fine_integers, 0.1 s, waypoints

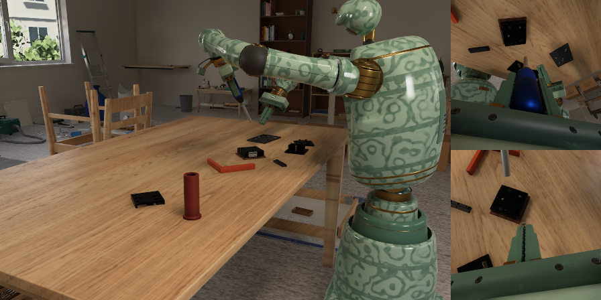R 521 -37 121, 27 59 -76, 96 -23 16, 2. L 564 133 262, -21 -48 -85, 54 -79 31, 34. Base. Camera -92 1522 427, 44 -87 -25, -89 -45 0
52129,-3705,12099,-20695,-17305,-8976,199,56433,13336,26163,25829,6967,-4695,3439,0,0,0

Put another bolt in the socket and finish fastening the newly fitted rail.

51086,211,12483,-20987,-14292,-9619,336,56486,13363,26366,25813,6966,-4704,7,0,-27,2
